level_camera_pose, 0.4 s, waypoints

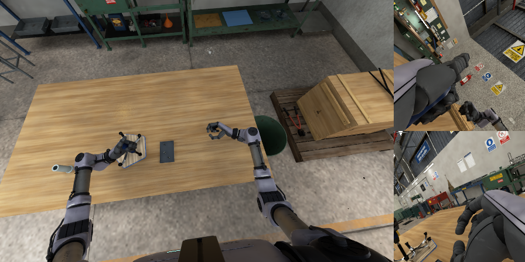R 62 704 256, -88 36 -30, -41 -28 87, 1, tips 15 35 108, 22 58 109, 5 44 74, -11 40 66, -27 37 59. L -302 639 148, 97 -10 -22, -20 17 -96, 0, tips 66 -94 79, 21 -42 75, 5 -40 74, -11 -37 71, -28 -44 73. Base. Camera 891, 0 93 36, 100 0 0
R515676314412536470459472587001t500500500i500500500m500500500r500500500l500500500 L425660287597490478480517404000t500500500i500500500m500500500r500500500l500500500 B500500500

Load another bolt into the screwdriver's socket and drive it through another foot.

Ri499500500l500500499 L425660286597490477479517404000t498499500i500498498m500498496r500498496l500499499
